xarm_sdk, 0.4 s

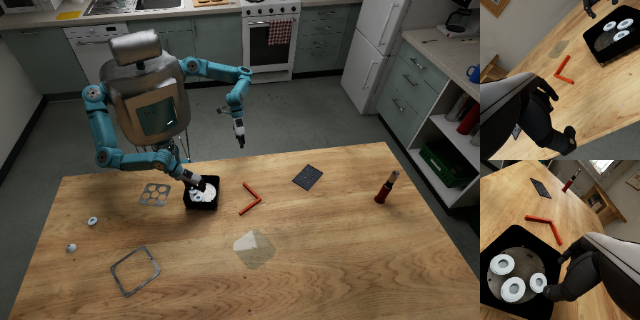R 613 -23 883, 1 2 -100, 71 71 2, 32, tips 15 15 124, 15 78 125, 6 44 74. L 479 290 897, 0 0 -100, -97 26 0, 38, tips 15 -11 114, 15 -83 115, 6 -44 74. Base. Camera 1358 -223 1902, -58 34 -75, 53 85 -3
right.set_servo_cartesian([612.6, -22.8, 882.7, 178.7, -0.5, 134.9])
right.set_gripper_position(279)
right.move_thumb(14.8, 14.5, 124.4)
right.move_index(15.1, 78.3, 125.4)
right.move_middle(6.5, 43.7, 74.0)
left.set_servo_cartesian([479.4, 290.3, 897.4, 179.8, 0.2, -105.2])
left.set_gripper_position(335)
left.move_thumb(15.3, -10.6, 113.6)
left.move_index(14.8, -82.9, 114.9)
left.move_middle(6.2, -44.0, 74.1)
base.move(0.0, 0.0, 0.0)

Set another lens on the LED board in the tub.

right.set_servo_cartesian([611.7, -24.9, 882.6, 178.7, -0.5, 134.9])
right.set_gripper_position(284)
right.move_thumb(14.9, 14.4, 124.4)
right.move_index(15.1, 79.3, 125.4)
right.move_middle(6.5, 43.8, 74.1)
left.set_servo_cartesian([479.4, 290.3, 897.4, 179.7, 0.2, -105.2])
left.move_thumb(14.6, -10.4, 113.8)
left.move_middle(6.2, -44.0, 74.0)
base.move(-0.1, -0.2, 0.0)
